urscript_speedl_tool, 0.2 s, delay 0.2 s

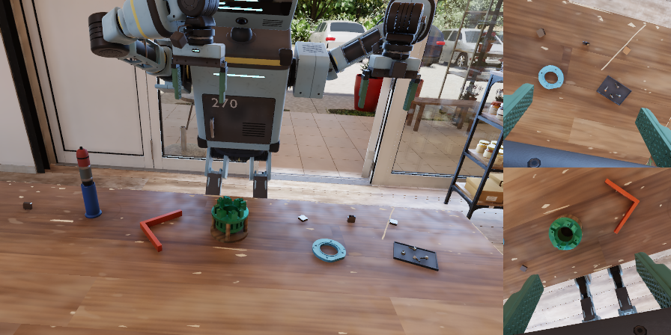R -115 199 793, 0 100 0, -99 0 15, 99. L 364 211 855, 0 100 0, 100 0 -3, 110. Base. Camera 609, 2 44 90, 100 -5 0

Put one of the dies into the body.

speedl(in_tool([0.030, 0.220, 0.078, 0.01, 0.02, 0.51]), a=5) # right
rq_move(53) # right
speedl(in_tool([0.000, 0.000, 0.000, 0.00, 0.00, 0.00]), a=5) # left
rq_move(0) # left
set_base([0.000, 0.000, 0.00])
